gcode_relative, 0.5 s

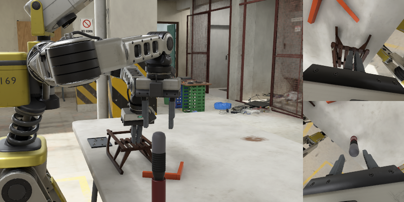R 312 -345 249, 0 0 -100, 87 -50 0, 56. L 339 -34 118, 0 29 -96, -100 -1 0, 6. Base. Camera 22 -1134 447, 32 93 -16, 95 -32 0

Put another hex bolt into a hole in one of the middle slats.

T2 G91 G1 X0.0 Y0.1 Z-5.7 A0.5 B0.0 C0.0 S3.8
